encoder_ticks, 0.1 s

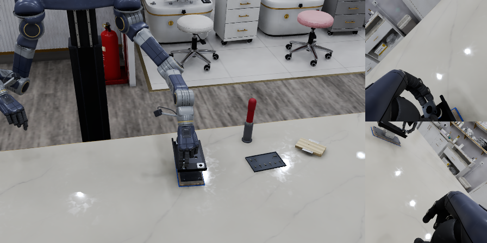R joints 84 24 -59 111 61 -90 -44, 423 -270 163, 14 12 -98, 75 63 18, 17, tips 16 25 124, 16 69 126, 6 44 74, -10 40 66, -22 39 59. L joints 33 61 -48 44 45 -56 -9, 700 340 121, 0 3 -100, -100 10 0, 21, tips 16 -27 124, 23 -64 125, 7 -64 125, -10 -43 56, -22 -42 51. Torso joints 592. Base. Camera 1896 69 1149, -80 18 -57, 20 98 2
3001,2324,1380,3310,2740,1029,1550,17,16,25,124,16,69,126,6,44,74,-10,40,66,-22,39,59,2427,2745,1499,2549,2558,1407,1942,21,16,-27,124,23,-64,125,7,-64,125,-10,-43,56,-22,-42,51,592,0,0,2048

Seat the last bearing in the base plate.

3001,2324,1381,3310,2741,1029,1549,17,16,24,124,16,69,126,6,44,74,-10,40,66,-22,39,59,2427,2745,1499,2550,2558,1407,1942,6,17,-45,119,23,-55,123,6,-56,121,-10,-43,56,-21,-42,51,592,0,0,2048
